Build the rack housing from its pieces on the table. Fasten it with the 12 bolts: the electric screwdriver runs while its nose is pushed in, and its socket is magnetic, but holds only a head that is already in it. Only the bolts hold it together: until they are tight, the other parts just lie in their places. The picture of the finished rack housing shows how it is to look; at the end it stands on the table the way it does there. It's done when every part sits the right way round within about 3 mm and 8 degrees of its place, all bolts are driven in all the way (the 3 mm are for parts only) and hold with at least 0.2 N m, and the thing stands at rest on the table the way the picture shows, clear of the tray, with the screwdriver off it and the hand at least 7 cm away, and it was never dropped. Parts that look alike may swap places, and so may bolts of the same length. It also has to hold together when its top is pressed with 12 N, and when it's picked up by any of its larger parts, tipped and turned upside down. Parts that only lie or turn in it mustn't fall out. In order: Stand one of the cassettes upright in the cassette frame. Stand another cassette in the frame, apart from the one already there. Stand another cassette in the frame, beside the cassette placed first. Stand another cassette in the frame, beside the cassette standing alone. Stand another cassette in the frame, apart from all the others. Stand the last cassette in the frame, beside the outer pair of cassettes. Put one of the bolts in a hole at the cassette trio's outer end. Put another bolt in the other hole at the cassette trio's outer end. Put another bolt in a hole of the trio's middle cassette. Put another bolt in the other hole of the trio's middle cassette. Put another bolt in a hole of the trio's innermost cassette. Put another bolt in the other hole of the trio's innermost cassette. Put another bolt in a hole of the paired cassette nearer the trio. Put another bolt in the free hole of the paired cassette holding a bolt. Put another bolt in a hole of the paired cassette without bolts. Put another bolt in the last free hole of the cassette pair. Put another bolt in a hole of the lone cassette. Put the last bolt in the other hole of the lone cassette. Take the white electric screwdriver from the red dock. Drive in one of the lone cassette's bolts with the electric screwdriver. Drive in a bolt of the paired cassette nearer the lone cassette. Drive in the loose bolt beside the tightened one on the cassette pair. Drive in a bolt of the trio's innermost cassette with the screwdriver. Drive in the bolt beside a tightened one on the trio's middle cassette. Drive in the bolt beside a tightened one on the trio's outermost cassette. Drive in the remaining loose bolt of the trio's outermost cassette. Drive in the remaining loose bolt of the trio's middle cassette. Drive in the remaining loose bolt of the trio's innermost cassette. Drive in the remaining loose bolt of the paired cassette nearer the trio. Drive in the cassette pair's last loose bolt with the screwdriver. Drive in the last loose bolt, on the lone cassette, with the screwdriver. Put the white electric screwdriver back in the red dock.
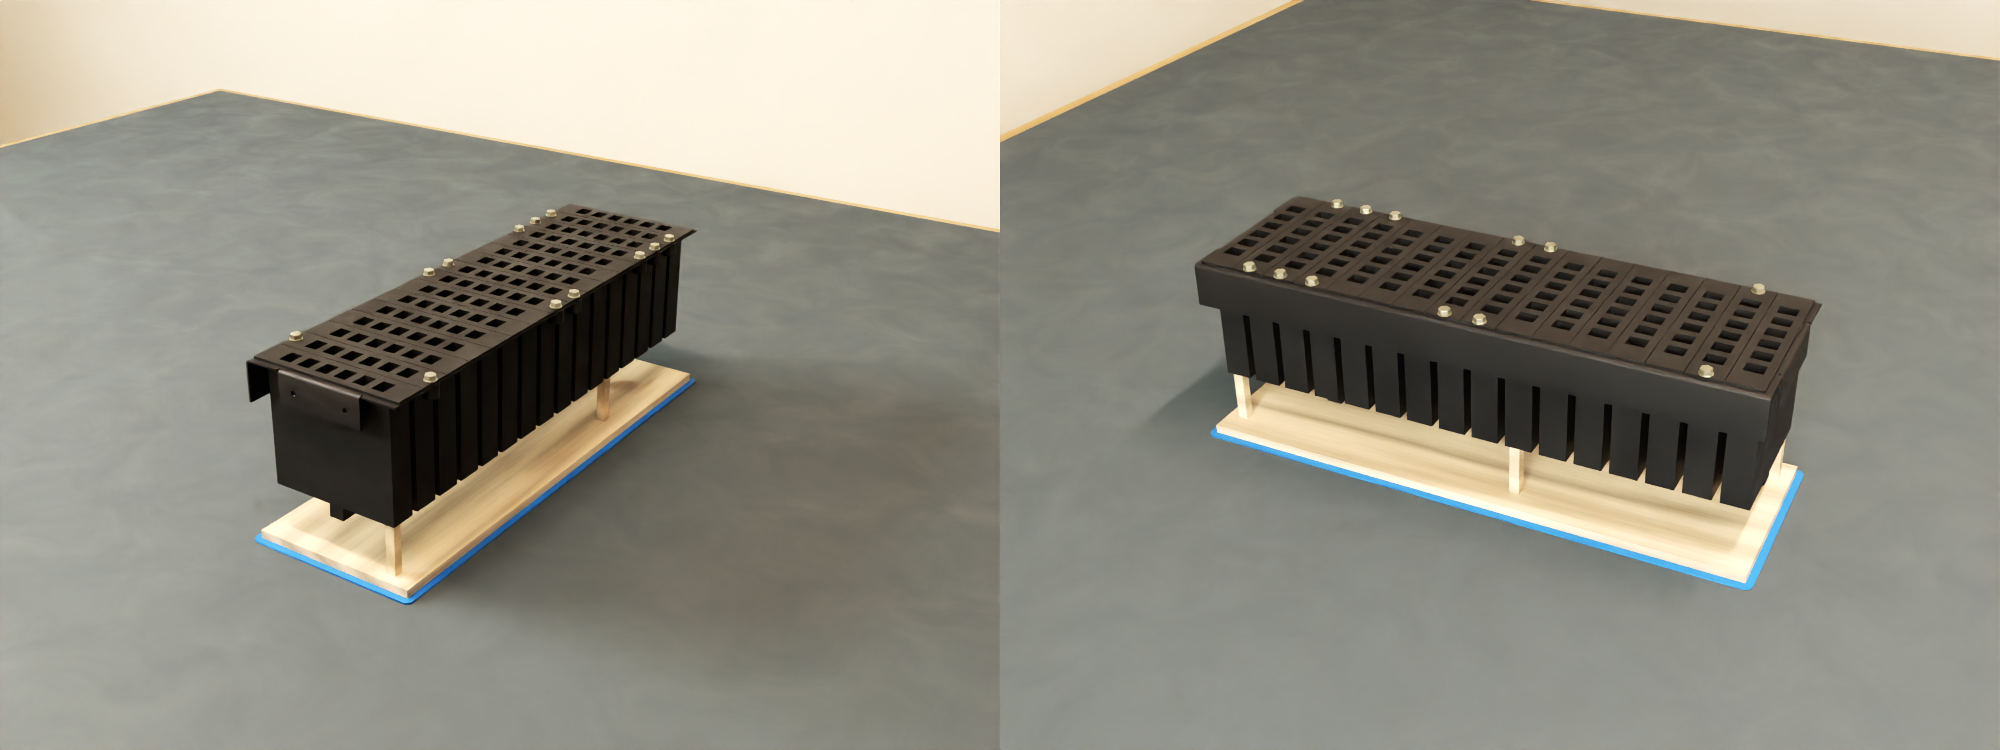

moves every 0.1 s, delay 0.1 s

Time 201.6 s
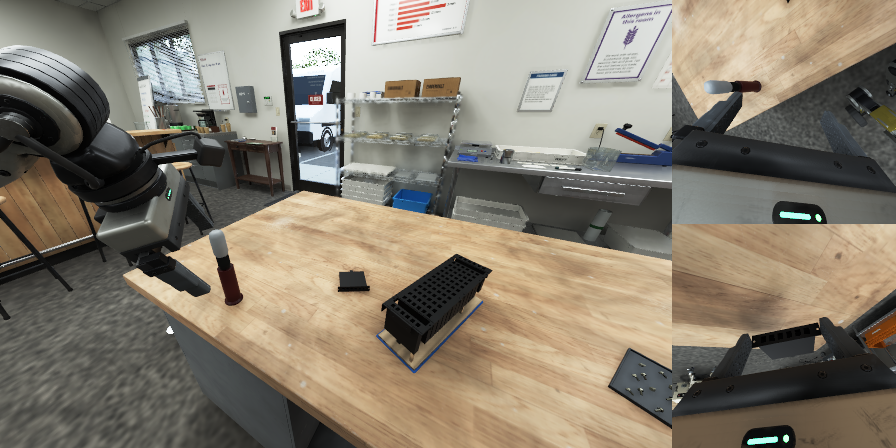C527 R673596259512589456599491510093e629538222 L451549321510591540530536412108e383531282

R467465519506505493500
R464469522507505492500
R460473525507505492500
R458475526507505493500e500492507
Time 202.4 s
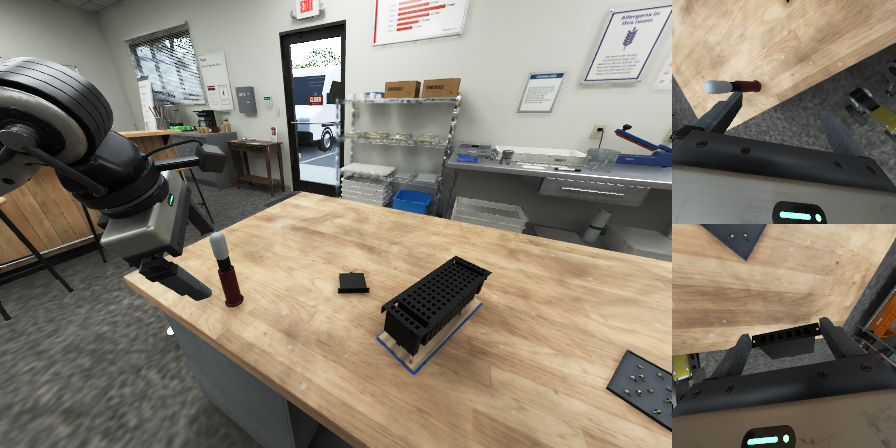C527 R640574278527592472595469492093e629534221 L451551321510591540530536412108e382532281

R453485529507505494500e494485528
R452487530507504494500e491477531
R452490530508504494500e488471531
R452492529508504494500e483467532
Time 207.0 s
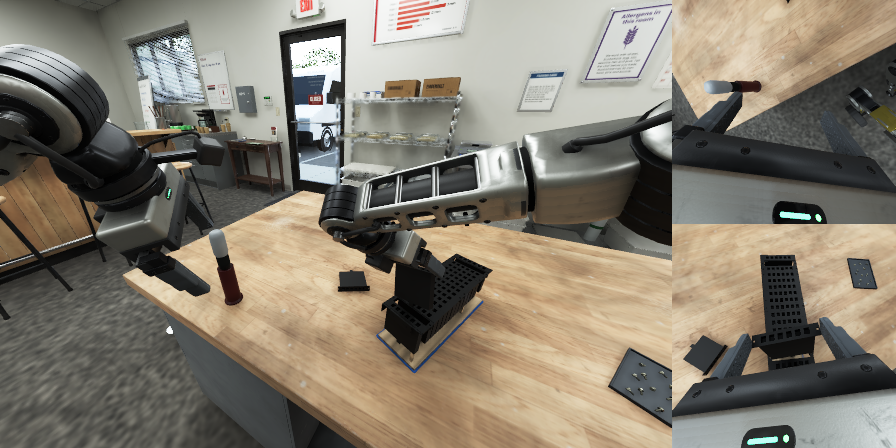C527 R540568340566567533562476425093e559508285 L451549321510591540530536412108e383531281

R500505498
R499504499
R500503499
R500502499
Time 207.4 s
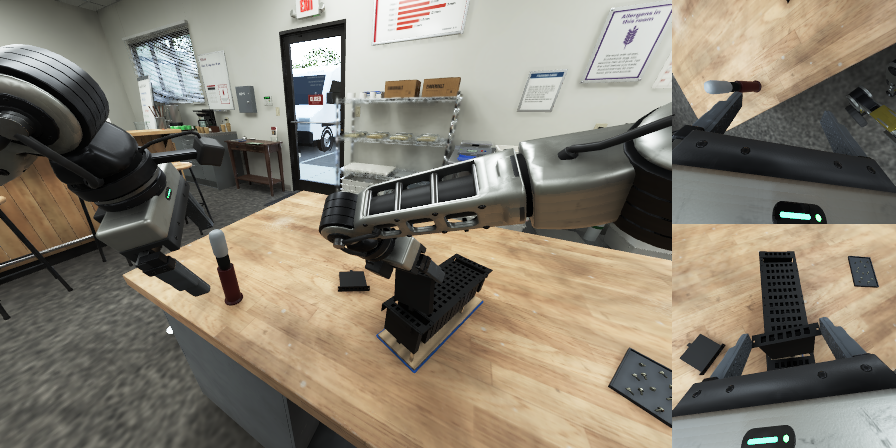C527 R540570340566567533562476425093e559509285 L451549321510591540530536412108e383531281

R500501500
R500501500
R500501501
R501501501
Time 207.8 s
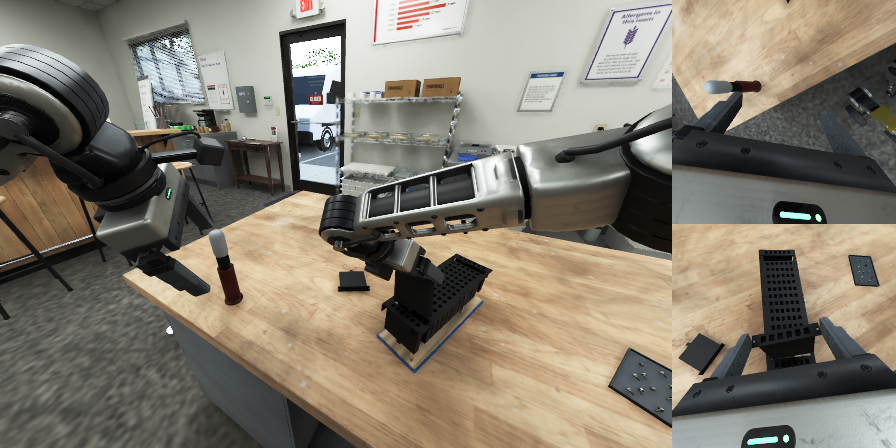C527 R540571340566567533562476425093e559509286 L451549321510591540530536412108e383531281

R501501501
R499502500502500499500
R498502498505500498500
R497503496508500497500
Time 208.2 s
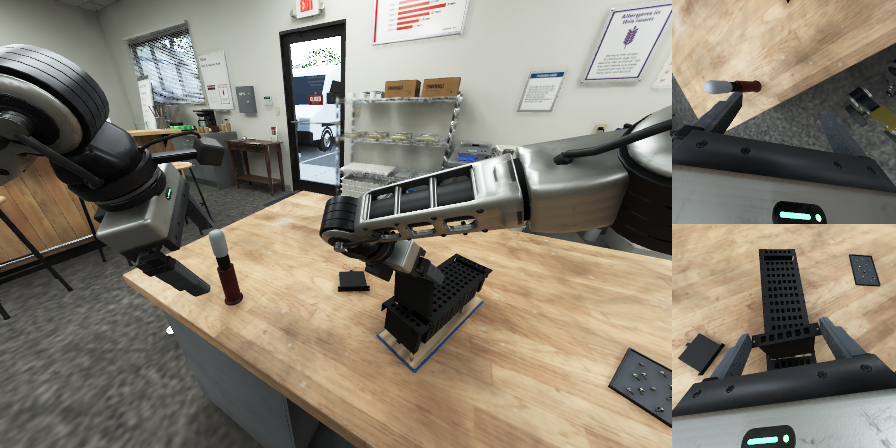C527 R540572340567567534562476425093e559509286 L451549321510591540530536412108e383531281

R497503495510500497500
R498503494511500498500e495495498
R498503494511500499500
R498502495511500500500
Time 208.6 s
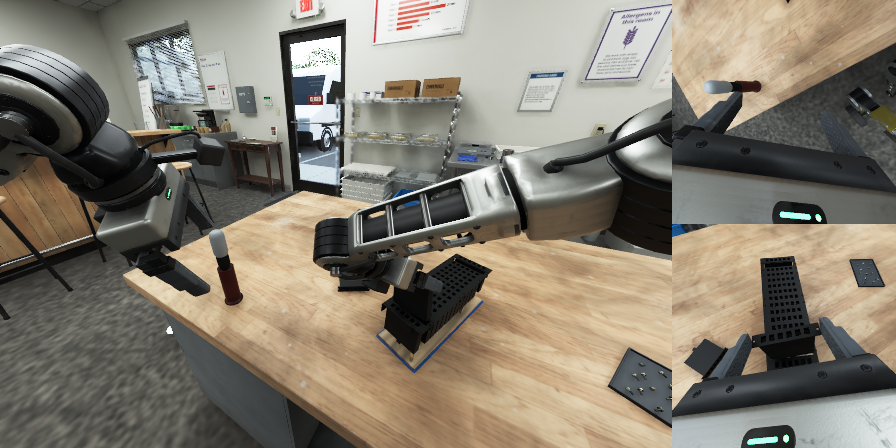C527 R539573337569559542561483422093e557509286 L451549321510591540530536412108e383531281

R499503496509500501500
R500504496508500502500
R500504497506500502500
hold
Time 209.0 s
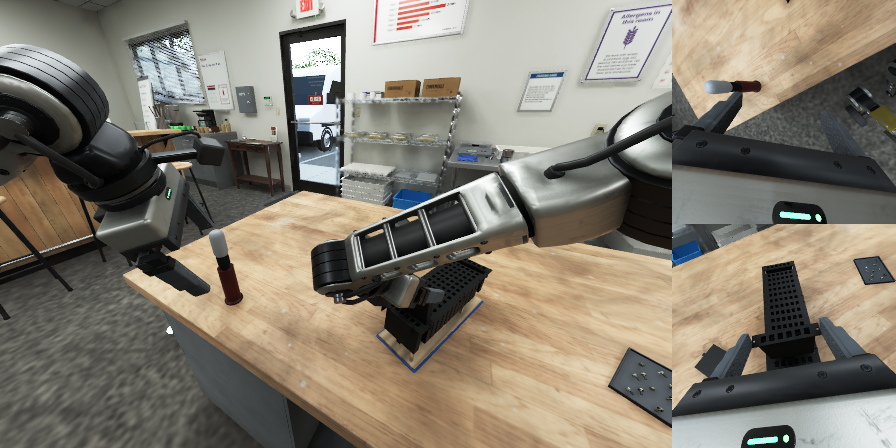C527 R539574335569553549561494421093e557508285 L451549321510591540530536412108e383531281

hold
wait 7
R499501500
R499502500
R500504499502499501500
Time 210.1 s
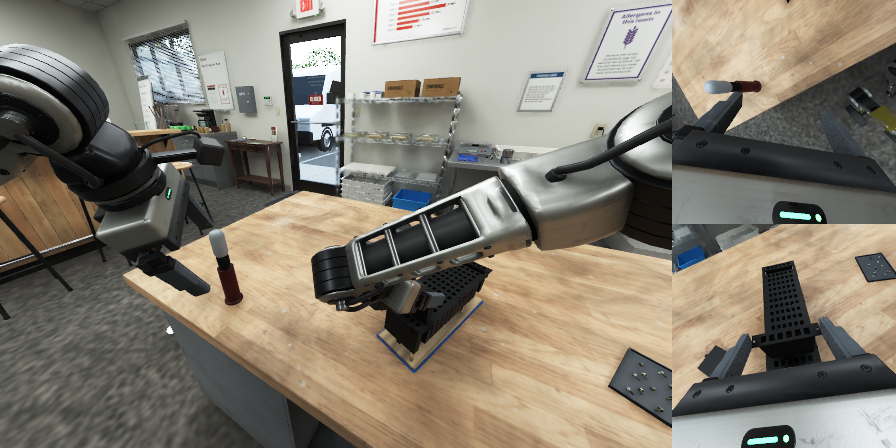C527 R539575334569552550561496421093e557508285 L451549321510591540530536412108e383531281

R500505499503500502500
R501507499502500502500
R501508499502500502500
R500510499
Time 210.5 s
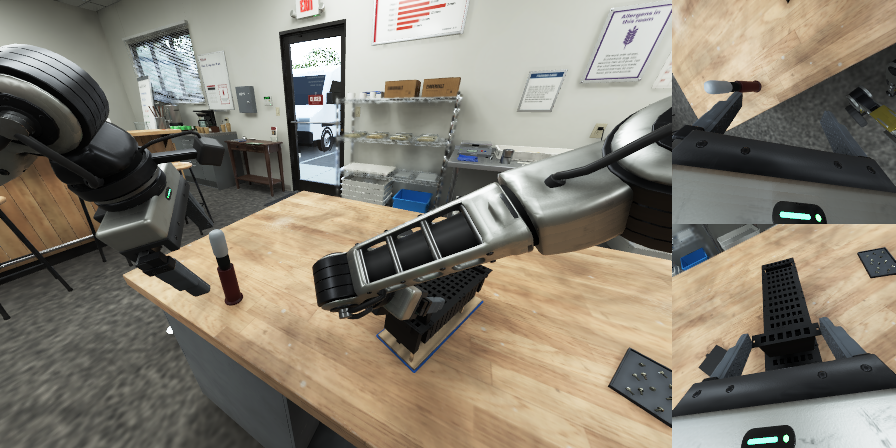C527 R539577334568552552561499421093e557509286 L451549321510591540530536412108e383531281

R500511499
R500512500
R500512500
R500511500
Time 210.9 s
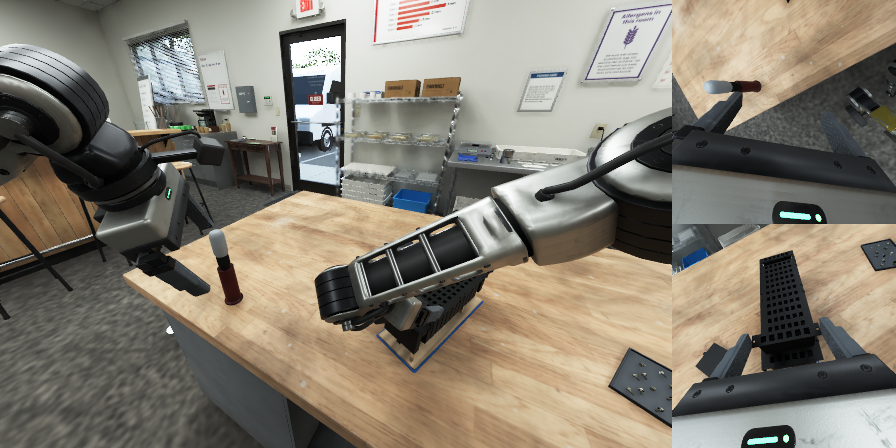C527 R539582334568552552561501421093e557511287 L451549321510591540530536412108e383531281

R500510500
R500509500
R500508500
R500506500
